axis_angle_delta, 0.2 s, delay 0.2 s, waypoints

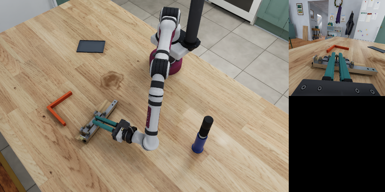R 491 67 67, 33 -94 -6, -94 -34 2, 11. Camera 710 585 940, -41 -43 -80, -72 69 0

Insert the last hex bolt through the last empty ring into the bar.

position: 0.0 0.0 0.0; rotation: 0.52 0.65 0.55 0.2; gripper: 0.7
